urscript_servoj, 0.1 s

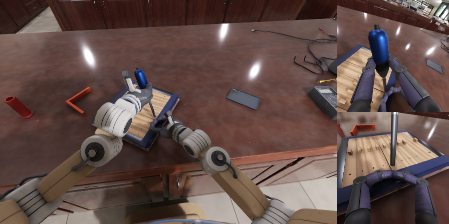R joints 7 0 -30 97 -4 -34 94, 491 -12 32, 77 49 -41, 54 -84 0, 0, tips 0 -7 130, 0 4 130. L joints 34 6 -57 107 27 -59 125, 531 -4 188, 87 -37 -32, -26 -90 33, 20, tips 0 -8 150, 0 -45 156. Torso joints 441. Base. Head -8 50. Camera 102 -11 545, 63 -9 -77, -14 -99 0
servoj([0.1222, 0.0019, -0.5224, 1.6882, -0.0734, -0.6008, 1.6347]) # right
rq_move(255) # right
set_thumb([0.000, -0.007, 0.130]) # right
set_index([0.000, 0.004, 0.130]) # right
servoj([0.5961, 0.1025, -0.9932, 1.8610, 0.4684, -1.0316, 2.1816]) # left
rq_move(214) # left
set_thumb([0.000, -0.008, 0.150]) # left
set_index([0.000, -0.045, 0.156]) # left
set_torso([0.441])
set_base([0.000, 0.000, 0.0000])
set_head([-0.1385, 0.8737])

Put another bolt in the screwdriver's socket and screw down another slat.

set_thumb([0.000, -0.003, 0.128]) # right
set_index([0.000, -0.001, 0.127]) # right
servoj([0.5975, 0.1036, -0.9919, 1.8644, 0.4682, -1.0347, 2.1802]) # left
rq_move(245) # left
set_thumb([0.002, -0.059, 0.105]) # left
set_index([-0.002, 0.026, 0.139]) # left
set_base([0.000, 0.000, -0.0003])
